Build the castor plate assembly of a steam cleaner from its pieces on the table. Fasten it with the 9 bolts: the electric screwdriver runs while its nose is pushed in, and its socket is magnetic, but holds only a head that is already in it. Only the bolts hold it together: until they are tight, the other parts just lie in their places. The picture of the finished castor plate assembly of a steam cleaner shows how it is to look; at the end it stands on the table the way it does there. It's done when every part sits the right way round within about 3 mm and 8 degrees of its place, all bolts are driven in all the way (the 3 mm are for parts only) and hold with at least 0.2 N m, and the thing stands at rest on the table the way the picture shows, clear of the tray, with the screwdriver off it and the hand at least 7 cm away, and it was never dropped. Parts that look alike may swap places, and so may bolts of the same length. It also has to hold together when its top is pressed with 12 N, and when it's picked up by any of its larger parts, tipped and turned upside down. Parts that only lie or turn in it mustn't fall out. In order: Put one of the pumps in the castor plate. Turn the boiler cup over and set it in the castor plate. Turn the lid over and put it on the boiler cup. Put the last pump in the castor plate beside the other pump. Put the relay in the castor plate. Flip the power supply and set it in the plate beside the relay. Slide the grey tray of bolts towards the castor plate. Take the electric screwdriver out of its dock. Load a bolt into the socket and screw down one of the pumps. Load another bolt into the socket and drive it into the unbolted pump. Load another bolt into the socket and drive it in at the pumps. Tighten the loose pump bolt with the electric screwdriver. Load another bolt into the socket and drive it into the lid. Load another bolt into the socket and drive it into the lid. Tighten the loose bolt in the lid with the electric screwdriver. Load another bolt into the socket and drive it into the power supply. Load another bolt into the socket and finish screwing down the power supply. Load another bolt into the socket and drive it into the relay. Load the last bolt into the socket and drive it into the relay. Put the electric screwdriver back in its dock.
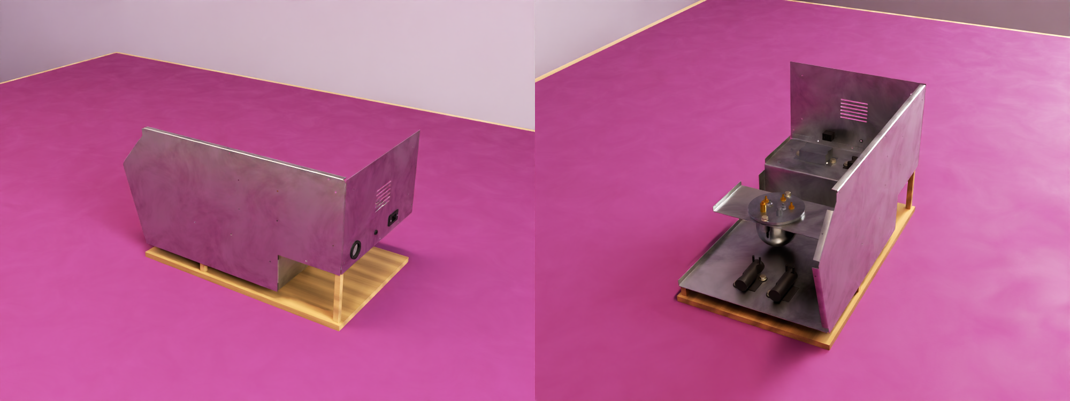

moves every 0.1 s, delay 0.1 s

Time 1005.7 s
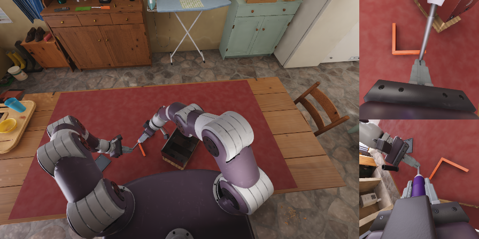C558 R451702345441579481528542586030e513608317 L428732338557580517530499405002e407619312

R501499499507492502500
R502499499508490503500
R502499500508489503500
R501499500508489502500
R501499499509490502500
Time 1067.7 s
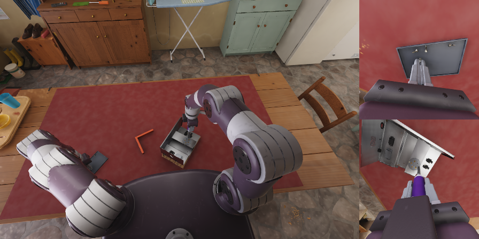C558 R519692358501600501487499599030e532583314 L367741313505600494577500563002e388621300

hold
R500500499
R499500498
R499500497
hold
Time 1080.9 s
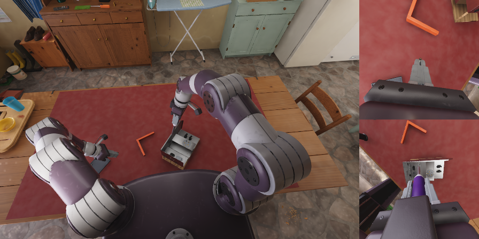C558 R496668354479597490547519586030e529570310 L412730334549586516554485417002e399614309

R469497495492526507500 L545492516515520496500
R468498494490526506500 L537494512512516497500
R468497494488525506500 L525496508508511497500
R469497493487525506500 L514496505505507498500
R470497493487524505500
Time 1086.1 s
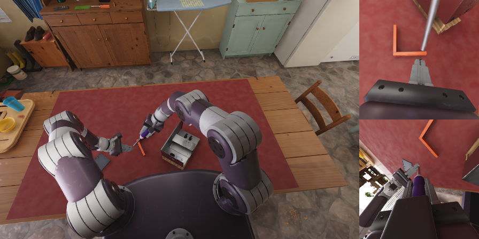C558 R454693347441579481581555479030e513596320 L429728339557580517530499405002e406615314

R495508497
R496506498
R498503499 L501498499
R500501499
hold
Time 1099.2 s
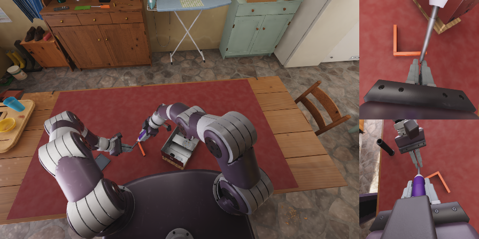C558 R451699346441579481478507597030e514608315 L428728340557580517530499405010e407615314

R502498499
R503497499
R504495499 L501499498
R505490499 L497499497501502501500
R506483500 L490498496501504503500
R506475501 L481497494501507506500
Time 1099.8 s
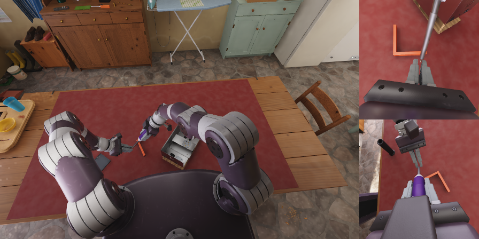C558 R452696346441579482478507597030e516604314 L427728339557580517528500404010e406615314

R505468502 L473496492501511509500
R507462501500500499500 L463496490502515512500
R511460497501500497500 L453496489503518515500
R519465491502500494500 L447495489503519516500
R528473486502501490500e510464485 L445495489502520516500
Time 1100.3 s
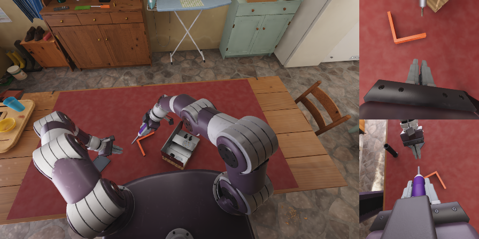C558 R456679346443581483479506598030e520590309 L409727334544590508504507400010e400610310

R539482483503501487500e510462485 L445494489502520517500
R546489482504501484500 L446494488503520517500
R551495480504501483500 L448495489503520517500
R553496478504502482500e512471481 L448494489502520517500
R554496477504502482500e508467485 L449493490502519517500
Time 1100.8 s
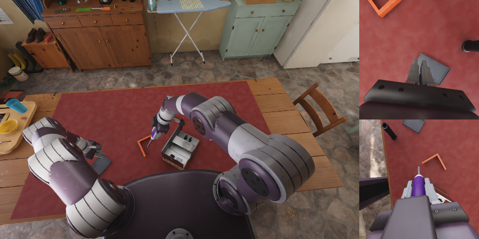C558 R477678338465593491483504598030e527577299 L381730329519598502467508406010e394612305

R554497476504501482500e505466489 L453495489503519516500
R552502477504501483500e503473492 L460498490502516514500
R547505479504501484500e500480496 L467499492502513512500
R537507484503501487500 L478501495501509508500
R526507489502501491500e495494503 L488501497501505505500
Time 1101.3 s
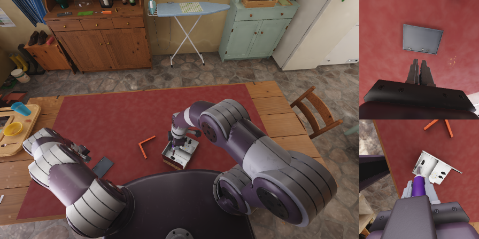C558 R502690327493600498486501599030e529576295 L359740325497600504440501420010e391624301

R515508493501501494500 L496501499e498501501
R507507496e493500507 L498498500
hold
L500497500500500501500
R501500499
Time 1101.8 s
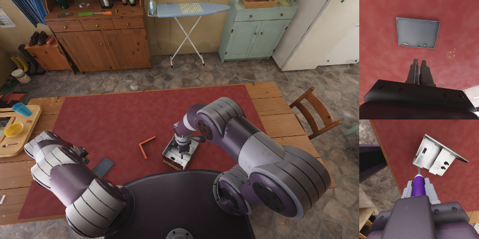C558 R507695325500600500487500599030e527577297 L357742325495600504438500421010e391626300

hold
hold
R501499499 L501499499
R501504499 L501504499
R501512499e500513499 L501512499
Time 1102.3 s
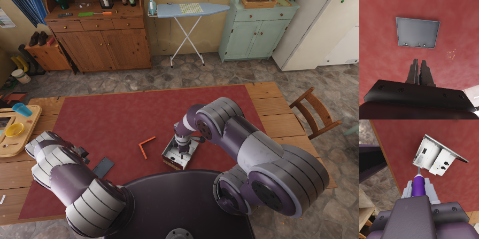C558 R507695325500600500488500599030e526578298 L357742325494600504438500421010e391626300

R501520499e501522498 L501520499
R502525498e501527498 L502526499e499527500
R501527499e500528499 L501527499
R501527500e500529499 L501527499e499529500
R501524499e500526499 L501524499
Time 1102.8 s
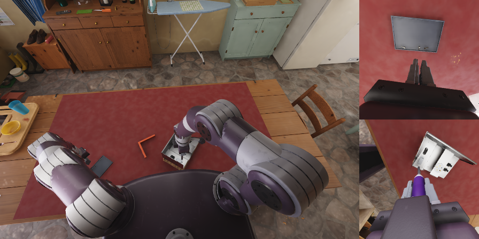C558 R507698325500600500487500599030e526581298 L357744325494600504438500421010e391630300

R501517499 L501517499
R501508499 L501509499
hold
hold
hold
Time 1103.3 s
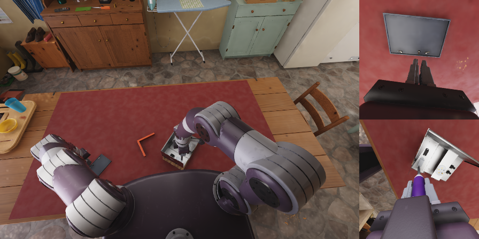C558 R507700325500600500487500599030e526581298 L357747325494600504438500421010e391631300

hold
R501499499
hold
hold
hold
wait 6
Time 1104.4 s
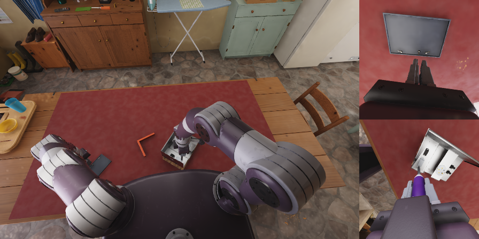C558 R507700325500600500487500599030e526581298 L357747325494600504438500421010e391631300

hold
hold
hold
hold
hold
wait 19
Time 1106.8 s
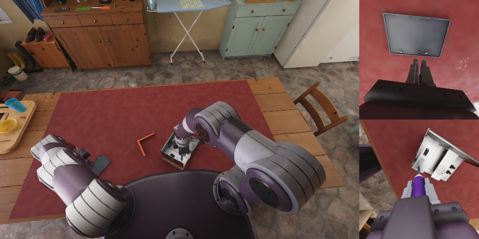C558 R507700325500600500487500599030e526581298 L357747325494600504438500421010e391631300

hold
hold
hold
hold
hold
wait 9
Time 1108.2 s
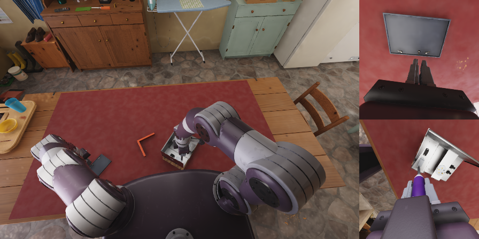C558 R507700325500600500487500599030e526581298 L357747325494600504438500421010e391631300

hold
hold
hold
hold
hold
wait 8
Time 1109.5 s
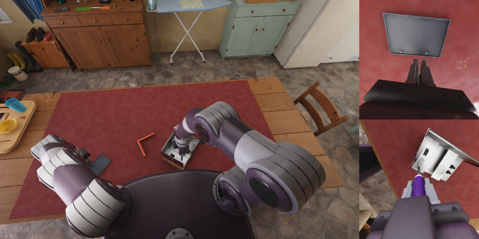C558 R507700325500600500487500599030e526581298 L357747325494600504438500421010e391631300

hold
hold
hold
hold
hold
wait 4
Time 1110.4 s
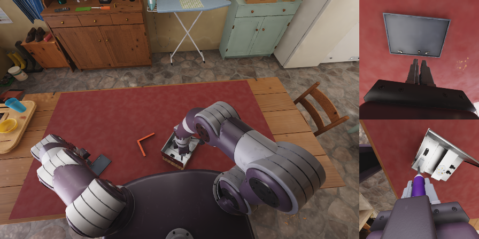C558 R507700325500600500487500599030e526581298 L357747325494600504438500421010e391631300

hold
hold
hold
hold
hold
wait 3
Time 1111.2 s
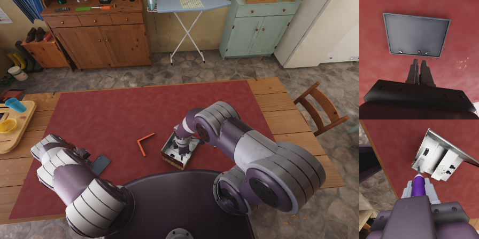C558 R507700325500600500487500599030e526581298 L357747325494600504438500421010e391631300

hold
hold
hold
hold
hold
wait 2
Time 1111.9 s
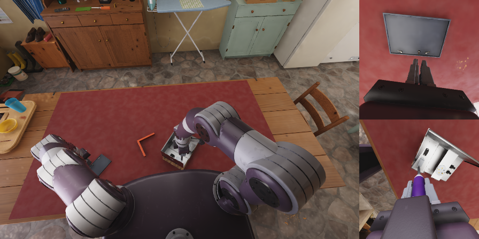C558 R507700325500600500487500599030e526581298 L357747325494600504438500421010e391631300

hold
hold
hold
hold
hold
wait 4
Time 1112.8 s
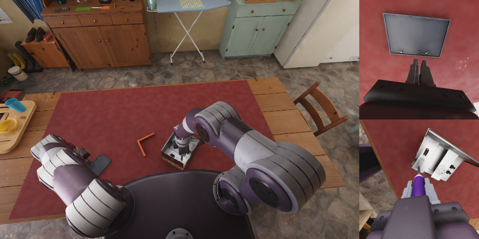C558 R507700325500600500487500599030e526581298 L357747325494600504438500421010e391631300

hold
hold
hold
hold
hold
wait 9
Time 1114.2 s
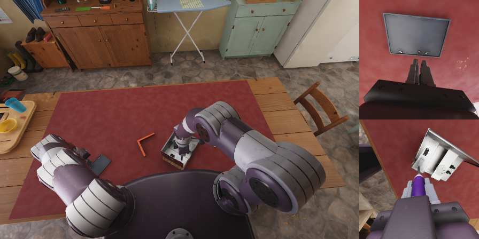C558 R507700325500600500487500599030e526581298 L357747325494600504438500421010e391631300

hold
hold
hold
hold
hold
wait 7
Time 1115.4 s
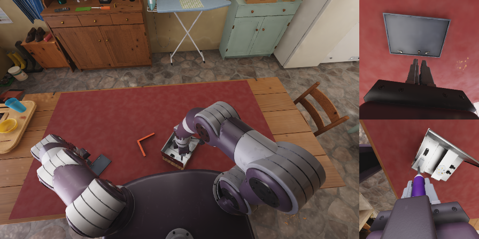C558 R507700325500600500487500599030e526581298 L357747325494600504438500421010e391631300

hold
hold
hold
hold
hold
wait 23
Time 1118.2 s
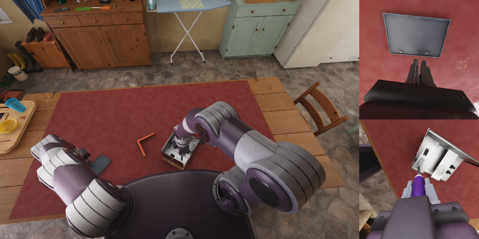C558 R507700325500600500487500599030e526581298 L357747325494600504438500421010e391631300

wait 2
R502500499
R502502500
R502504500e495502507
R502507500
R502508500
R502508499501500500500e495505507
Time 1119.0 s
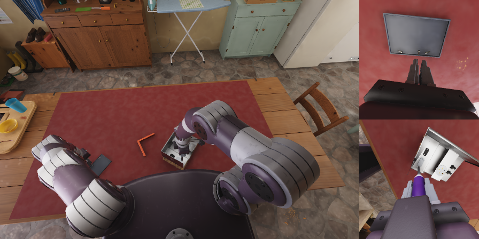C558 R508704325500600500487500599030e525584301 L357748325494600504438500421010e391632300

R501505499
R501503498e495501507
R500502499
R501503499
Re497502506
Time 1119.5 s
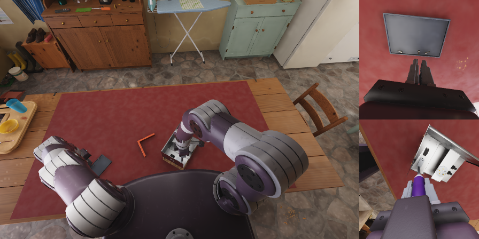C558 R508707326501600501488500599030e523586304 L357749325494600504438500421010e392633300

Le498498501
hold
hold
hold
hold
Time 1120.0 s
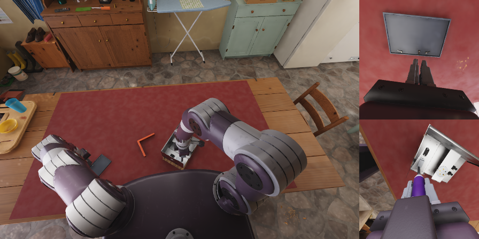C558 R508707325501600500487500599030e522585304 L357748325494600504438500421010e391631300

hold
hold
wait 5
R500499500
Re496499504
R500499498
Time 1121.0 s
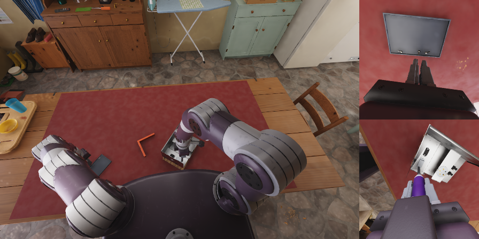C558 R508707325501600500487500599030e522585305 L357748325494600504438500421010e391632300

hold
R502499498e497498504
hold
R503499499
Re498499505
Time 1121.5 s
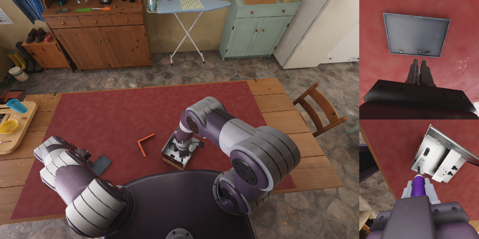C558 R508709325501600500487500599030e521586306 L357749325494600504438500421010e392634300

R502499500
R501500500
R499499500
R499499499
R500499498
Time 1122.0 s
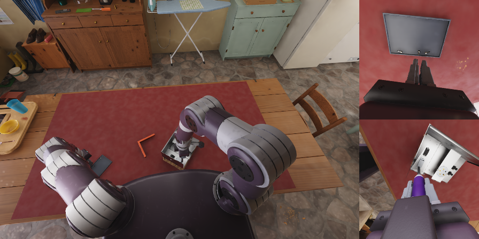C558 R508710325501600500488500599030e520586307 L357750325494600504438500421010e392635300

R501500497
R502500497
R503500498
hold
R503501500
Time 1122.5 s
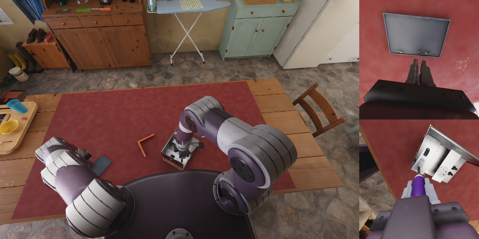C558 R508710325500600501487499599030e520586307 L357750325494600504438500421010e392635300

R502501501
R501500502
R500500501
hold
R500500498
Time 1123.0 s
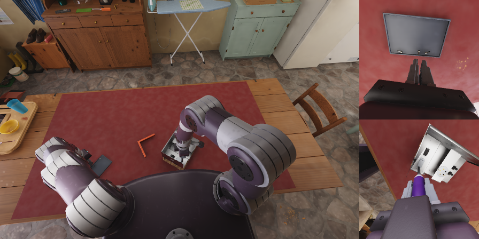C558 R508710325501600500488500599030e520586307 L357750325494600504438500421010e392635300

R500500497
R501501497
R502502498
R502503500
R501503500
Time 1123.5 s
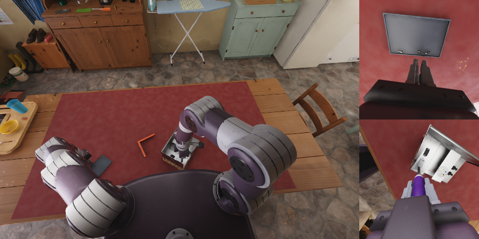C558 R508710325500600501487499599030e520587307 L357750325494600504438500421010e392635300

hold
hold
hold
hold
R501502500
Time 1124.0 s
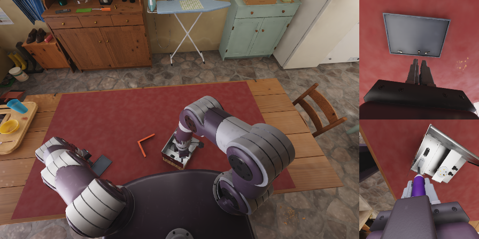C558 R508710325501600500487500599030e520587308 L357750325494600504438500421010e392635300

hold
R502502500
R502502499
hold
hold
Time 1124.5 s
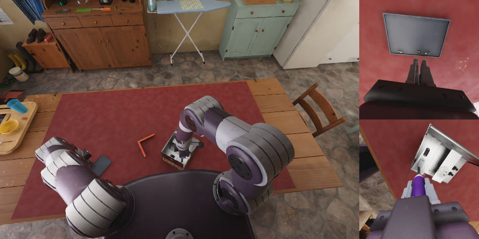C558 R508711325501600500488500599030e520587308 L357750325494600504438500421010e392635300

hold
hold
R501502499
hold
R501502499
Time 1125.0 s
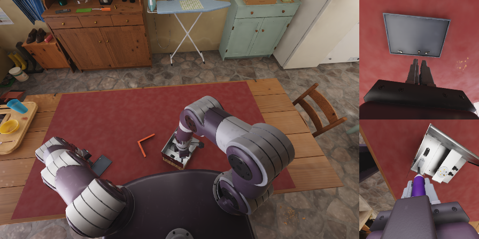C558 R508711325501600500487500599030e520587308 L357750325494600504438500421010e392635300

hold
R501502499
hold
hold
R501502499
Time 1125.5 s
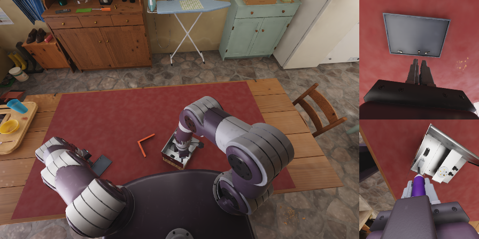C558 R508711325501600500487500599030e520587308 L357750325494600504438500421010e392635300

hold
R502503500
hold
R502503499
hold
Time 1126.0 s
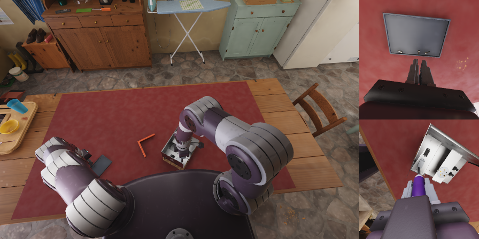C558 R508711325500600500487500599030e520588308 L357750325494600504438500421010e392635300

hold
hold
hold
hold
R501503499
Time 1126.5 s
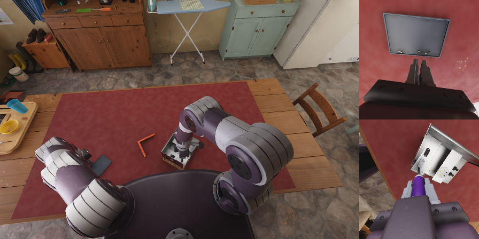C558 R508711325500600500487500599030e520588308 L357750325494600504438500421010e392635300

hold
hold
hold
R501503500
R502502500
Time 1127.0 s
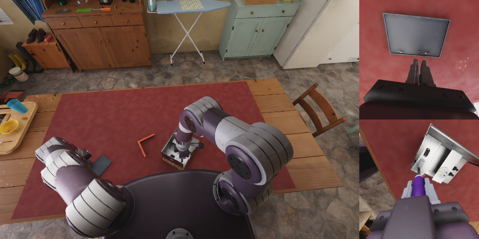C558 R508712325500600500487500599030e520588308 L357750325494600504438500421010e392635300

hold
R501499499
hold
hold
hold
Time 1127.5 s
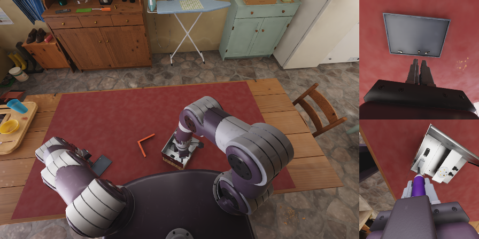C558 R508711325501600500487500599030e520588308 L357750325494600504438500421010e392635300

hold
hold
hold
hold
hold
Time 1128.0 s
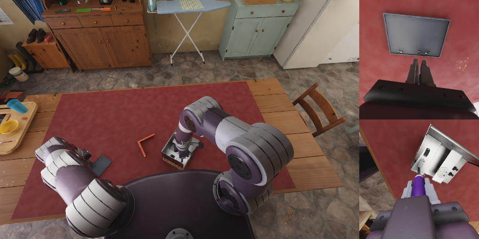C558 R508711325501600500487500599030e520588308 L357750325494600504438500421010e392635300

hold
hold
hold
hold
hold
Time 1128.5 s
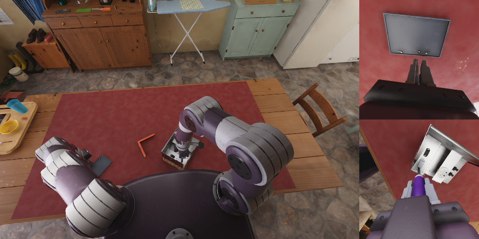C558 R508711325500600500488500599030e520588308 L357750325494600504438500421010e392635300

hold
hold
hold
hold
R501499499500500500500
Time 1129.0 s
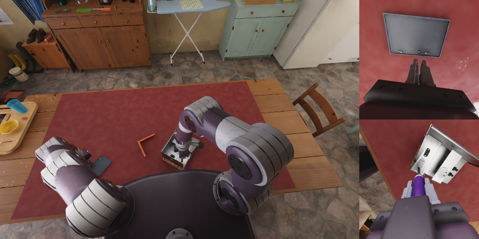C558 R508711325501600500486500599031e520587308 L357750325494600504438500421010e392635300

hold
hold
hold
hold
hold
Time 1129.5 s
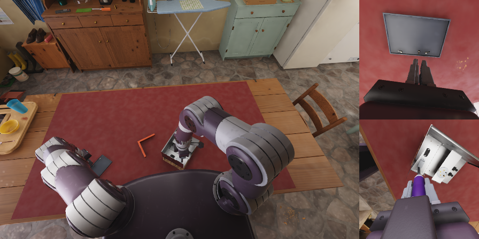C558 R508711325500600500486500599030e520587308 L357750325494600504438500421010e392635300

hold
hold
R501499499
R502498500500499500500
R501497500500498500500
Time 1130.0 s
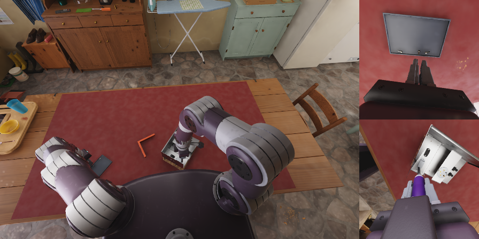C558 R508711325501600500486500599031e520587307 L357750325494600504438500421010e392635300

R501496499501498500500
R501496499501498500500
hold
R501499500500499500500
hold
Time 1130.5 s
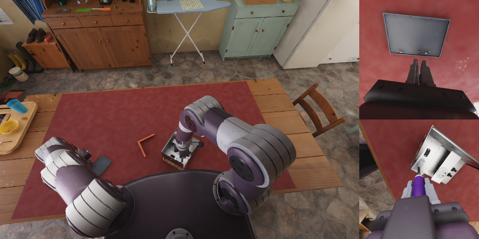C558 R508710325501600501483500599031e520586307 L357750325494600504438500421010e392635300

hold
hold
hold
hold
hold
